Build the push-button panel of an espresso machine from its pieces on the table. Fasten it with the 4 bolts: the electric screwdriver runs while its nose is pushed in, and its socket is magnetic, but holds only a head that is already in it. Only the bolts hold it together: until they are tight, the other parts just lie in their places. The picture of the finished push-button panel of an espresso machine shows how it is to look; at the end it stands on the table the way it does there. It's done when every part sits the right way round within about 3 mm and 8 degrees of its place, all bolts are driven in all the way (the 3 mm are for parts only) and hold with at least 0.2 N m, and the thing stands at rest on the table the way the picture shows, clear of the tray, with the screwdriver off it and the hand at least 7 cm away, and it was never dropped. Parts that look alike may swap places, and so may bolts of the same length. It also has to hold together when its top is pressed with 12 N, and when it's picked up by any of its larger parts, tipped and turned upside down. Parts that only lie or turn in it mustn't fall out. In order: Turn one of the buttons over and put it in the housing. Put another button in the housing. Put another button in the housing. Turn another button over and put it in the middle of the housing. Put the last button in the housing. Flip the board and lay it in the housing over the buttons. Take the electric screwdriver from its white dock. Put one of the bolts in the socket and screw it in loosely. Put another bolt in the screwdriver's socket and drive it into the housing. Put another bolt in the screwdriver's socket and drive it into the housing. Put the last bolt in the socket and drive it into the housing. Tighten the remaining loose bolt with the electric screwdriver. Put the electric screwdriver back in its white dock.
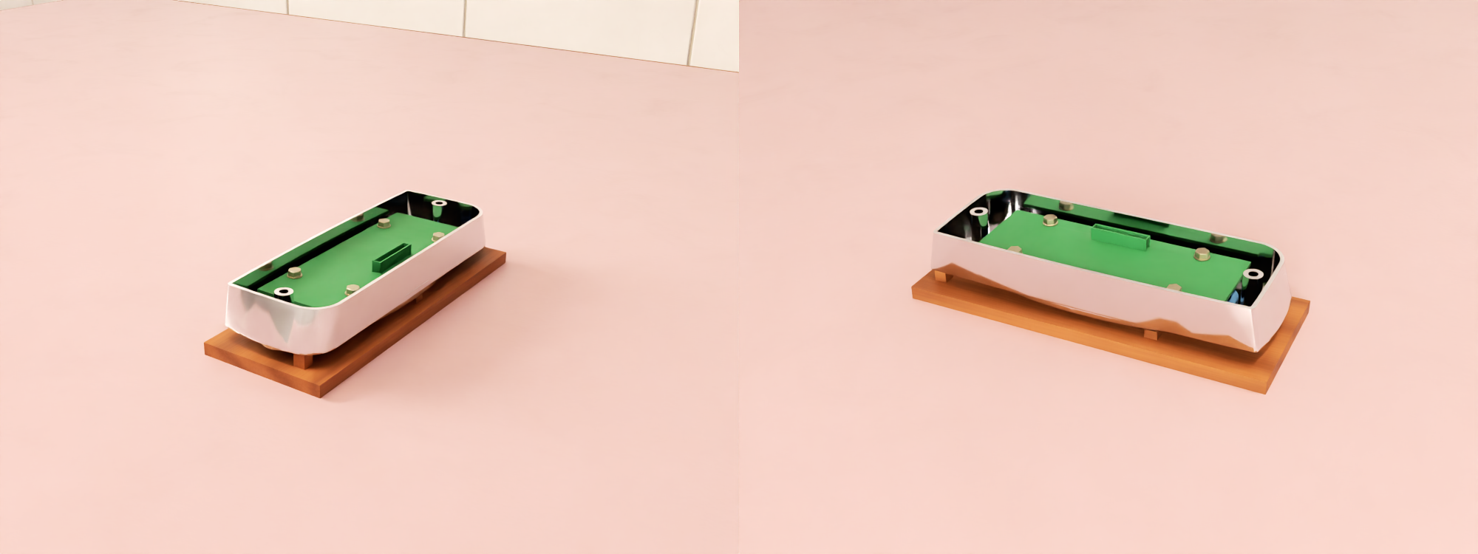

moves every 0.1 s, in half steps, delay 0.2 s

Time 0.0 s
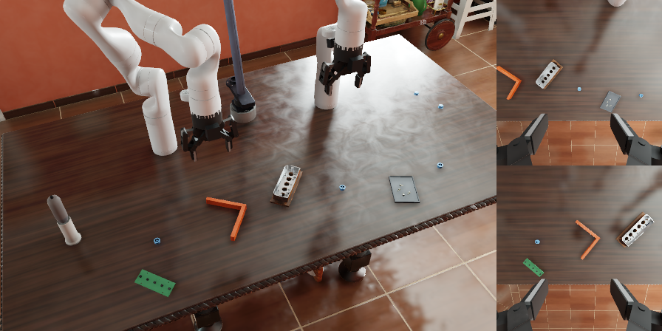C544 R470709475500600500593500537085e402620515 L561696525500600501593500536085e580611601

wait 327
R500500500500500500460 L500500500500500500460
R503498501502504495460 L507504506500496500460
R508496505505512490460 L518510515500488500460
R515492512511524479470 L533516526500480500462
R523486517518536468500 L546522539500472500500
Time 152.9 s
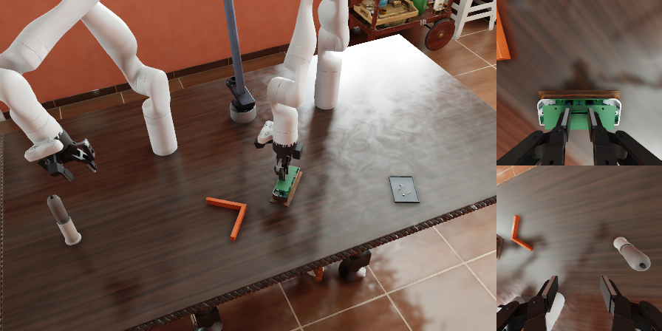C544 R377719470521597509404522483062e393615530 L519768514499600500535500593025e549632561

R436526481493512522500
R463534486494508513500
R483536494
R497528497
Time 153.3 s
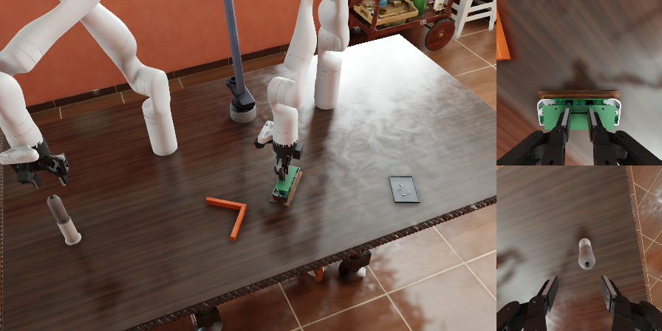C544 R357724466503600502400503495062e392616528 L519768514499600500535500593025e549632561

R502514499
hold
hold
hold
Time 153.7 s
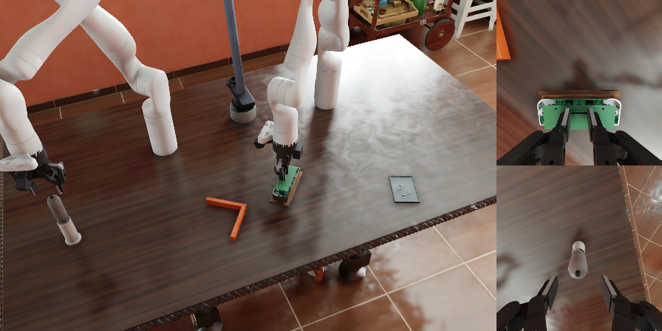C544 R355729465501600500400501497062e391617526 L519768514499600500535500593025e549632561

hold
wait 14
L500502500
L500508500
L500512500502498499500
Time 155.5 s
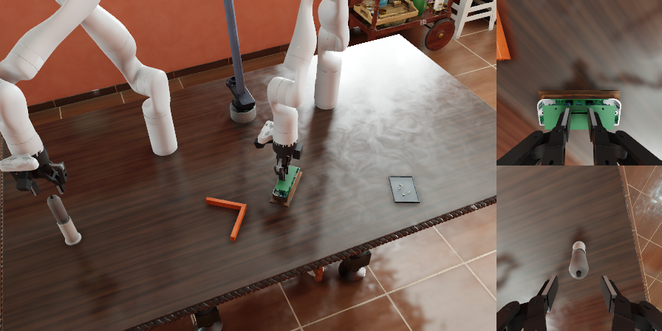C544 R355729465501600500400501497062e392616527 L519768514499600500535500593025e549632561

L500512500
L499510498
L500510500
L500512500
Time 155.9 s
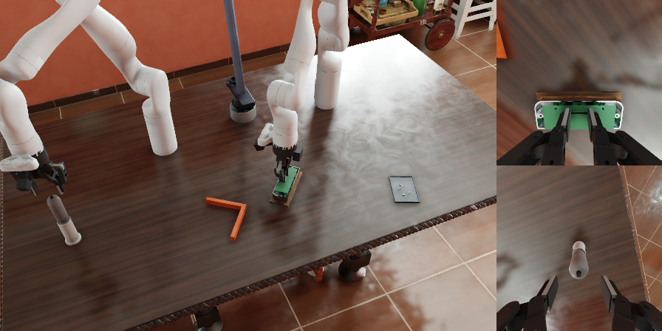C544 R355729465501600500400501497062e392616527 L519770514499600501535499594025e549633559

L500512500
L501512502
L501510502
hold
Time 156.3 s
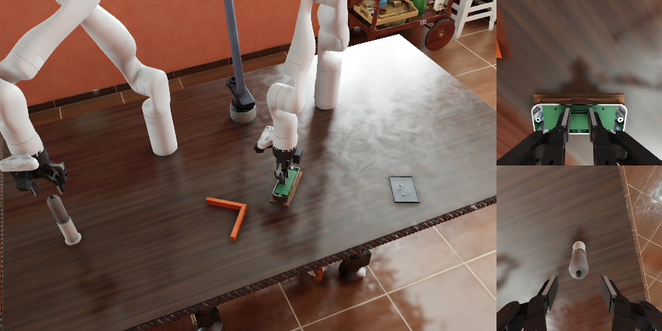C544 R355729465501600500400501497062e392616527 L519773514499600501535499594025e548634558

L500500500
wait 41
R500506500 L500500500500500500515
R499516498 L502500499500500500508
R499532496
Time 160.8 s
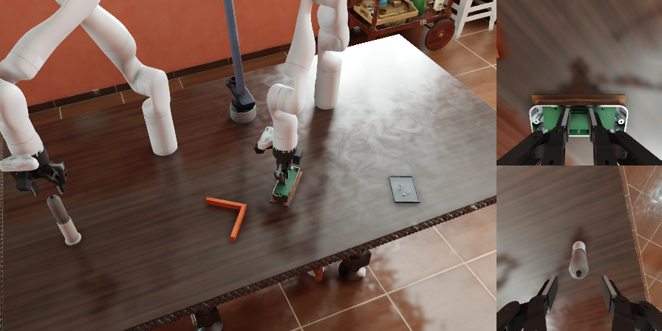C544 R355729465501600500400501497062e392616527 L519773514499600501535499594025e548634557

R499546496 L500500500
R501556497 L500492500
R503554497 L500480500
R503546497 L504462499
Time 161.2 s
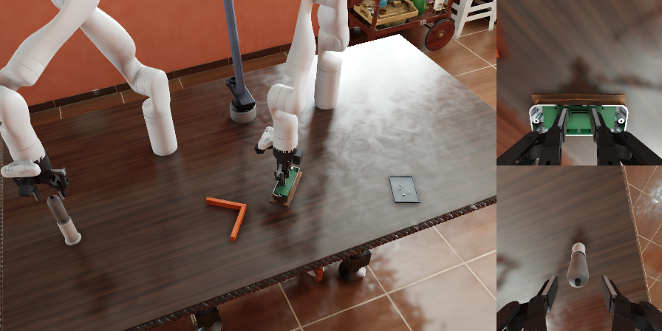C544 R355735464501600500400501497062e390618524 L519773514499600501535499594033e548634557

R502540499 L513446500499498498500
R500528500 L533446498501494497500
R500518500 L559468498502490495500
R498506501499500503480 L585492499504486492476
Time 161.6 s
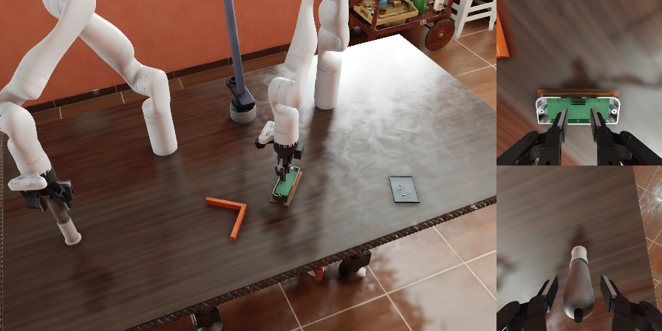C544 R355746464501600500400501497062e388621519 L520766514499600501534500594033e550631561

L600502500502482493500
R500500500500500500460 L611504500501480491500
R500498500500500500460 L611508502501482491500
R497500499500500500490 L610508503501482491500
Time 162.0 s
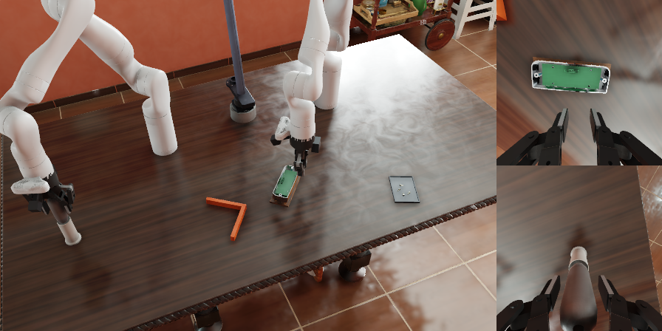C544 R355748464500600500400500497045e388621518 L536762513504600502525497597025e556628564

R500500500500500500490 L613510501501482491500
R500500500500500500490 L611510502500482489500e523502498
L613510499498482490500
L613506499498480490500
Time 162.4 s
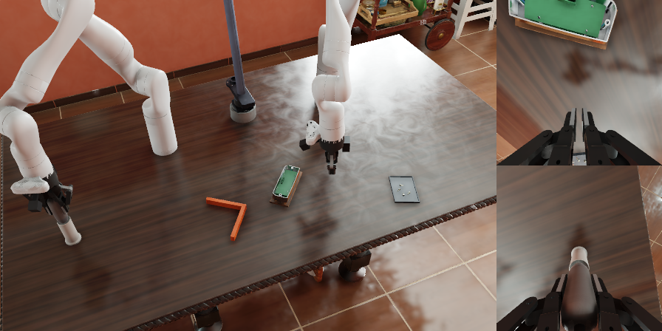C544 R355748464500600500400500497035e388621518 L560764513510599503511496599008e564627564

L613504499498480490500
L611506500498482490500
L614506499498482490500
L611506500498482490500
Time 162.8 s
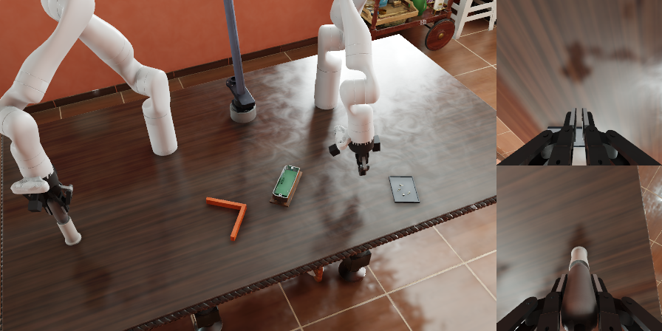C544 R355748464500600500400500497035e388621518 L584765513516599504497496600008e570628563

L606506500498484490500e525514487
L590512501499486492500
L566518499498488494500
L537526497
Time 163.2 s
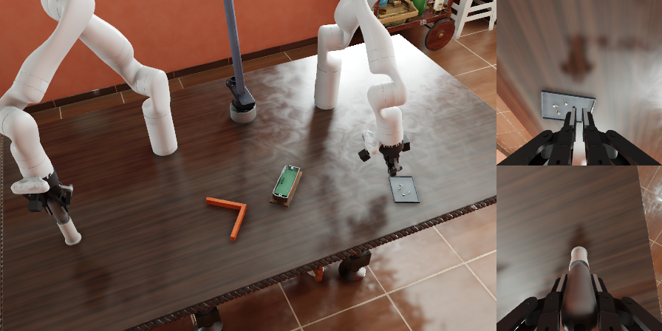C544 R355748464500600500400500497035e388621518 L607767513522597506484498599008e577631560

L516530498499498496500
L504522499
L497510499
hold
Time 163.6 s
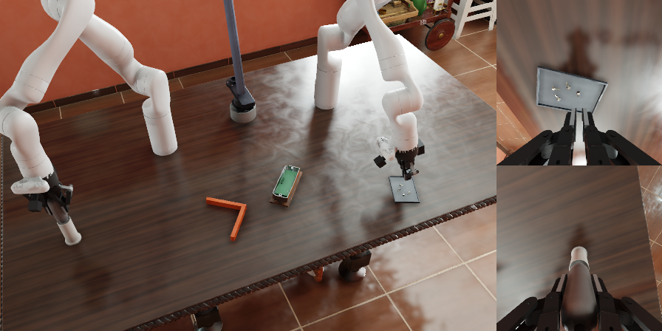C544 R355748464500600500400500497035e388621518 L617772512524597506478499598008e580635556

L500500500
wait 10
L497504499
L497508499
L497512499
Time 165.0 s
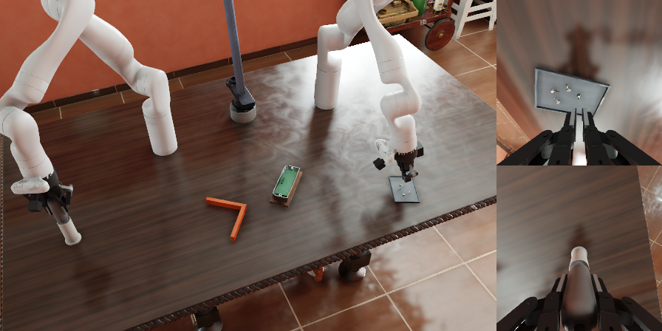C544 R355748464500600500400500497035e388621518 L617773512525597506478500598008e580635556

L500512500
L498512501
L499512503
L500510500
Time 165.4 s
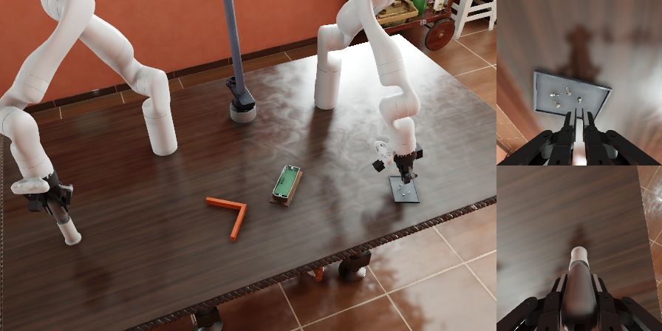C544 R355748464500600500400500497035e388621518 L617775512525597506478500598008e580637554

L502510499
L501510497
L500510500
L500510500
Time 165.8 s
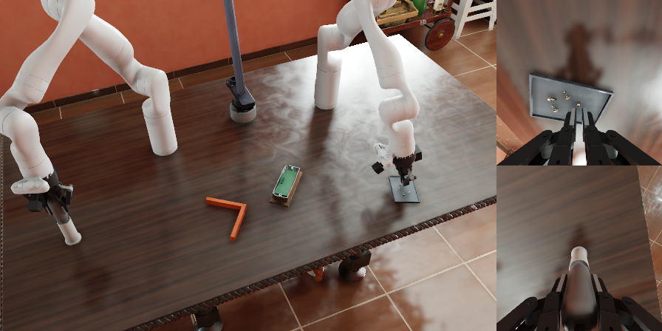C544 R355748464500600500400500497035e388621518 L617777512525597506478500598008e580638553

L500510500
hold
L500500500
hold
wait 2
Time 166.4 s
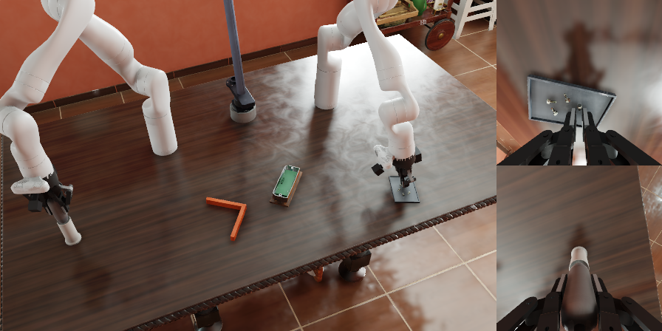C544 R355748464500600500400500497035e388621518 L617779512525597506478500598008e580639552

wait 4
L501500502500500500495
hold
hold
L500496500
L500500500
hold
hold
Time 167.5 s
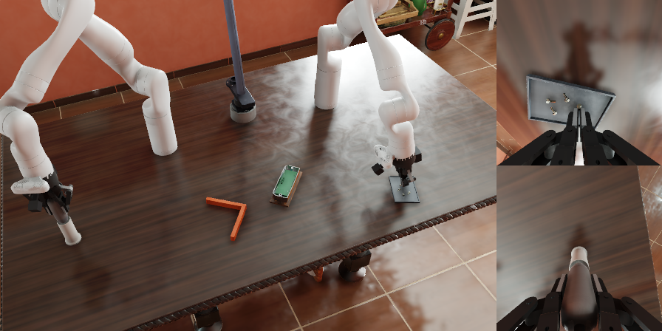C544 R355748464500600500400500497035e388621518 L617779512525597506478500598002e580638552

hold
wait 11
R500490500 L498490501
R500474500 L498478501
R500448500 L491458499498498505500
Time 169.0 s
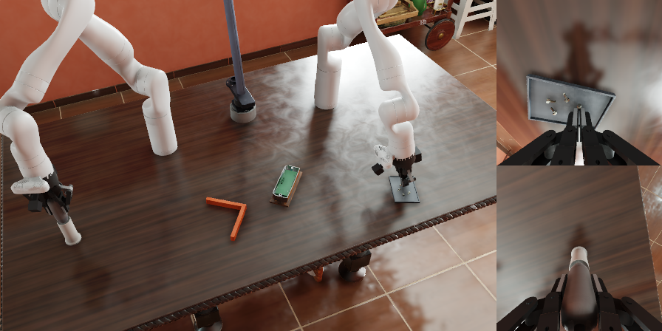C544 R355748464500600500400500497035e388621518 L617779512525597506478500598002e580639552

R499428498 L482446502495498510500
R499418498 L460452508489496523500
R499418498 L433476514482494538500
R504434501 L414492516478492551500
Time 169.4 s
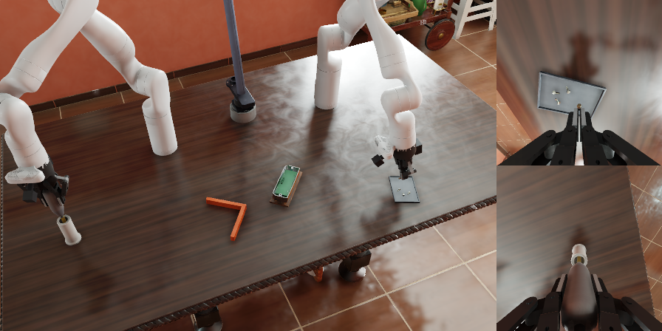C544 R356737464500600500400500497035e390619522 L614769512520598503477501597002e581633558

R511456502 L405494513476492556500
R531476508500504500500 L401494515476490558500
R556484514500506500500 L397496516477490559500
R578492522500508500500 L397494516476492562500
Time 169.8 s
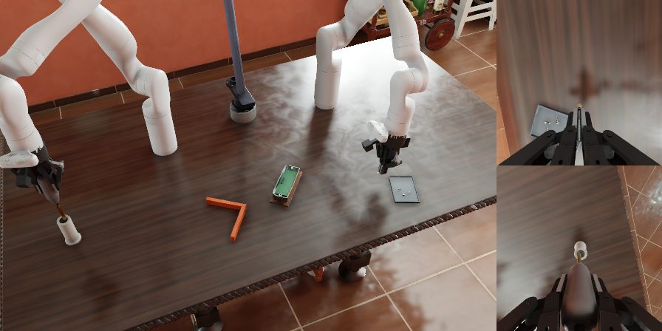C544 R357725464500600500400500497035e393616527 L595767516486598489470506595002e597627572

R590496531500508500500 L395494517476492564500
R595498533500510500500 L397492516478492563500
R596496529500510500500 L401492515480492561500e668642558
R597496526500508500500 L410492511480492556500
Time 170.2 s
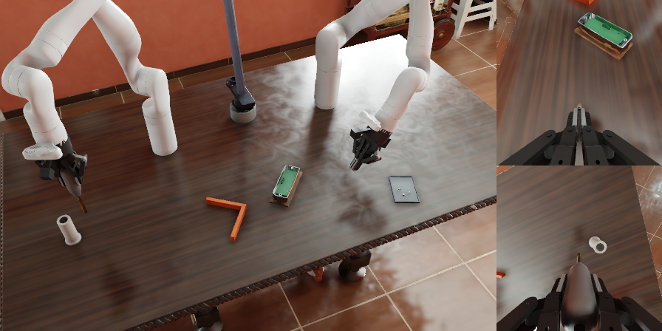C544 R374724469500600500400500503035e400612535 L573766520448581473462506592002e625635585

R598494528500508500500 L420492508483494547500
R604494534502510499500 L430494500488496536500
R609494535500510500500 L440496492494498524500
R610496534500510500500 L451500488496500512500
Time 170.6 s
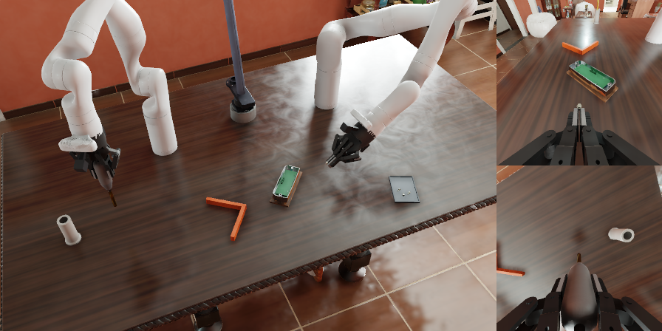C544 R395723475500600500401500510035e407609544 L555764522425554462456502590002e655666595

R610498532500510500500 L459500487498500505500
R605500532502510499500 L467500486
R605500532501510497500 L481498490
R605498532499510498500
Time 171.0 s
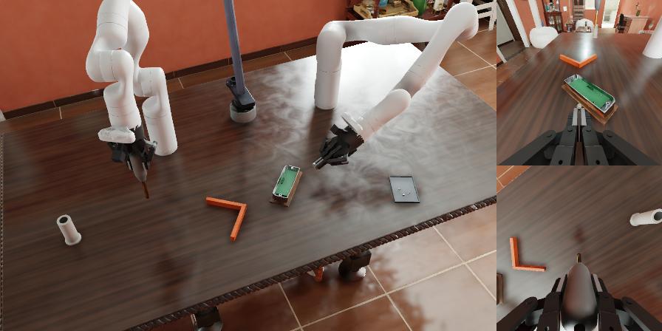C544 R419723482500600500402500518035e411607551 L545764519421546461456500590002e661682592

R607496531500510500500 L500500500
R607496531500510500500
R606496534500510500500
R607494536499510498500
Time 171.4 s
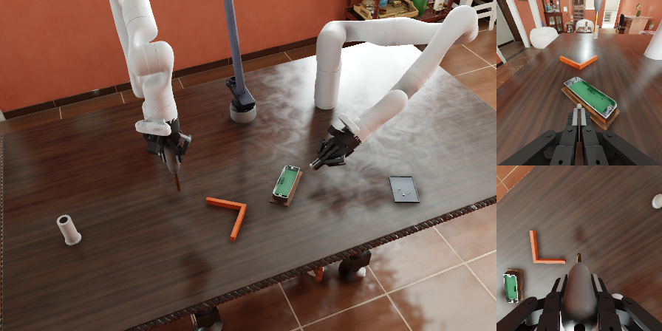C544 R441723489500600500403500526035e414607553 L544764518421546461455500590002e660684590

R607496536501510497500
R607498531502510499500
R607498531500510500500
R606498534500510500500
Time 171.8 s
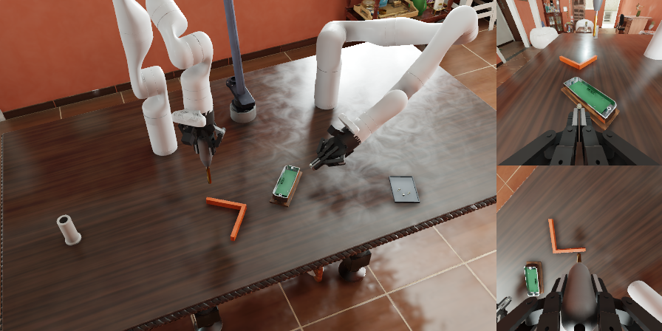C544 R464722495500600500406500533035e418608550 L543764518421546461455500590002e660684590

R606498534499510498500
R605498532500510500500
R605498532500510500500
R606498529500510500500
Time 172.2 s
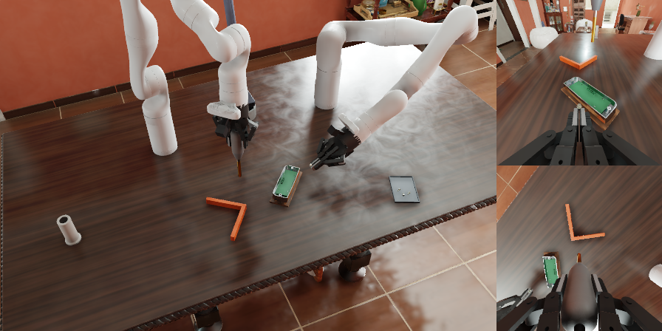C544 R487722502500600500409500541035e427610544 L544764518421547461455500590002e660684590

R606498529499510498500
R608498533501510497500e568528475
R608498533499510498500
R605498532500510500500
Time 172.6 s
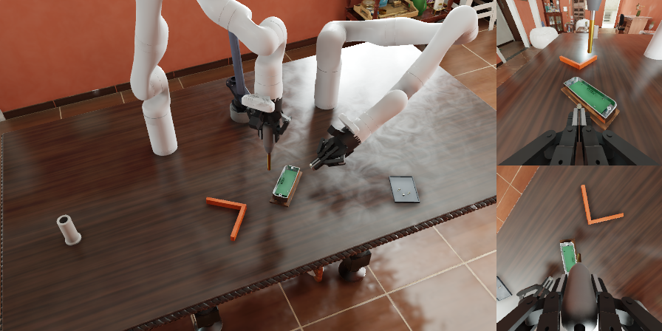C544 R510722508500600499412500547035e441614538 L544764518421547461455500590002e660684590

R598498530500510500500
R586498526500510500500
R568498522
R549496516499504498500
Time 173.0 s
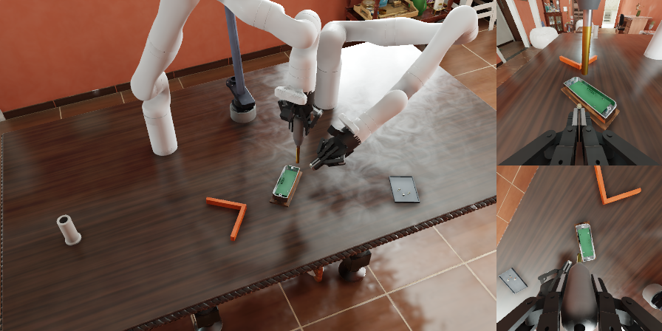C544 R532722515499600500416500554035e457622535 L543764518421547461456500590002e660684589

R526496507
R510498503
hold
hold
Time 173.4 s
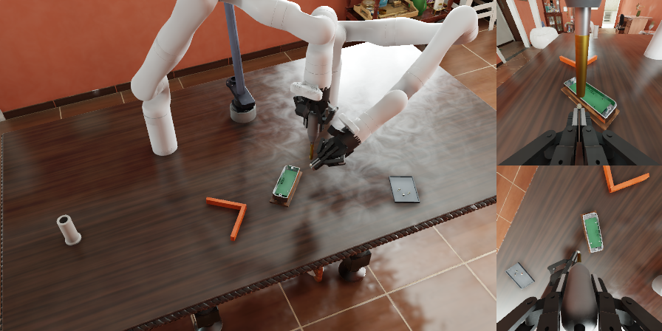C544 R540722518500600499417500556035e466626536 L544764518421546461455500590002e660684590

hold
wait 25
R500500500
R499508498
R497514497
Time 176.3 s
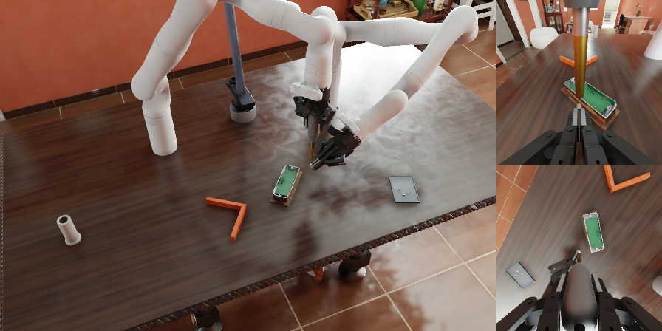C544 R541722518500600499417500556035e466626536 L544764518421546461455500590002e660684590

R497518497
R499516498
R500514500
R498510501
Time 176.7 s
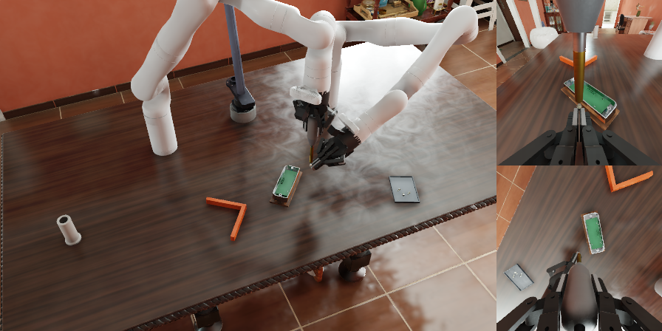C544 R540725517500600499417500556035e466626535 L544764518421546460455500590002e660684590

R498508501
R500506500500496500500
R502502499500482500500
R502500499500468500500 L500498500
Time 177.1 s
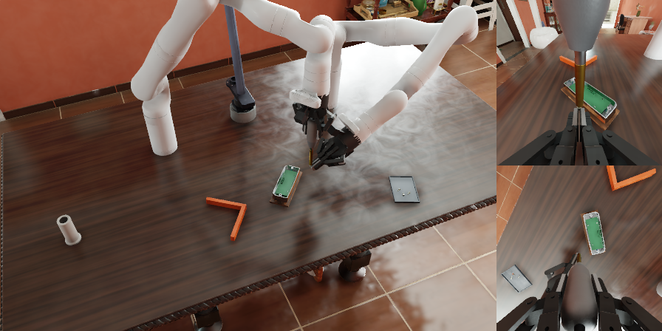C544 R540727517500600499417501556035e466627535 L544764518421547460455500589002e660684590

R500500500500462500500
R500500500500460500500
R500500500500460500500
R500498500500462500500
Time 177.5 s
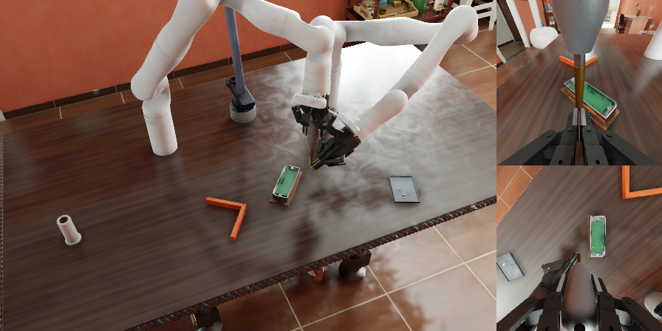C544 R540728517500600500407500536035e466627533 L543763518421546461456500590002e660684590

R500498500500462500500e496504482
R500498500500462500500
R500498500500462500500
R499498498502462499500
